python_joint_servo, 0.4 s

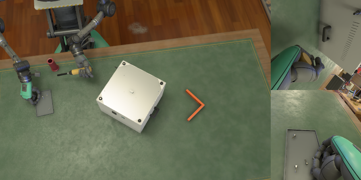R joints 30 33 -37 95 14 -62 70, 576 -176 -2, 13 28 -95, 91 -42 0, 0, tips 18 40 105, 19 55 107, 7 44 65, -10 42 58, -21 41 52. L joints 10 13 -34 114 142 66 31, 549 127 132, 99 -2 17, -16 -36 92, 0, tips 36 -63 103, 20 -36 70, 5 -34 70, -9 -33 63, -22 -32 60. Torso joints 244. Base. Camera 1095 311 1296, -36 5 -93, 14 99 0
right.servo_j([0.521, 0.580, -0.645, 1.664, 0.244, -1.084, 1.222])
right.gripper.move(0.000)
right.move_thumb(0.018, 0.040, 0.105)
right.move_index(0.019, 0.055, 0.107)
right.move_middle(0.007, 0.044, 0.065)
right.move_ring(-0.010, 0.042, 0.058)
right.move_little(-0.021, 0.041, 0.052)
left.servo_j([0.177, 0.235, -0.598, 1.984, 2.479, 1.157, 0.546])
left.gripper.move(0.000)
left.move_thumb(0.036, -0.063, 0.103)
left.move_index(0.020, -0.036, 0.070)
left.move_middle(0.005, -0.034, 0.070)
left.move_ring(-0.009, -0.033, 0.063)
left.move_little(-0.022, -0.032, 0.060)
torso.move(0.244)
base.move(0.000, 0.000, 0.000)

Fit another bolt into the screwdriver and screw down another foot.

right.servo_j([0.520, 0.579, -0.646, 1.659, 0.242, -1.079, 1.222])
right.move_thumb(0.018, 0.042, 0.104)
right.move_index(0.020, 0.053, 0.106)
right.move_middle(0.007, 0.045, 0.064)
right.move_ring(-0.010, 0.043, 0.057)
left.servo_j([0.178, 0.233, -0.596, 1.987, 2.488, 1.162, 0.541])
left.move_thumb(0.035, -0.065, 0.102)
left.move_index(0.021, -0.044, 0.057)
left.move_middle(0.006, -0.044, 0.061)
left.move_ring(-0.010, -0.042, 0.055)
left.move_little(-0.022, -0.042, 0.049)
